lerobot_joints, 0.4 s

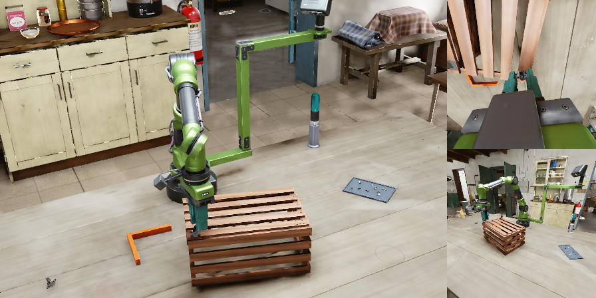R joints 19 25 1 86 -25 82 -133, 429 -143 185, -1 0 -100, 100 4 -1, 22. Camera 1514 -548 981, -81 36 -46, 42 90 -4
{"j1.pos": 19.4, "j2.pos": 24.6, "j3.pos": 1.4, "j4.pos": 86.1, "j5.pos": -24.5, "j6.pos": 82.4, "j7.pos": -133.5, "grip.pos": 24}

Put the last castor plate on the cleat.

{"j1.pos": 20.5, "j2.pos": 23.6, "j3.pos": 0.5, "j4.pos": 82.2, "j5.pos": -26.7, "j6.pos": 89.3, "j7.pos": -135.7, "grip.pos": 24}
